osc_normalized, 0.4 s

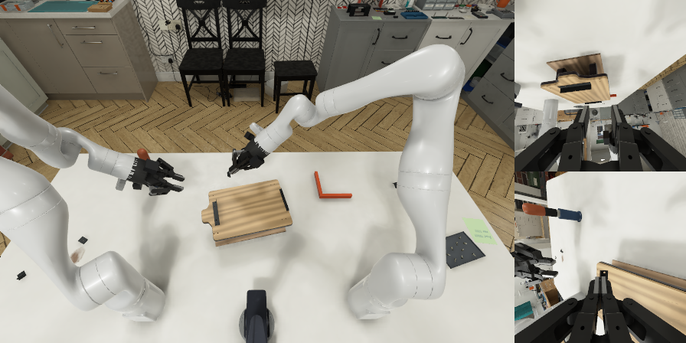R 456 75 940, -12 70 -70, 16 -68 -71, 1. L 387 267 950, 11 -75 -65, 99 7 8, 33. Camera -84 -1 1581, 63 -1 -77, -1 -100 0

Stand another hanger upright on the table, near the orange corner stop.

[0.247, -0.109, -0.281, -0.539, -0.090, 0.009, 1.00, -0.168, 0.554, -0.101, 0.328, -0.029, -0.170, 0.24]
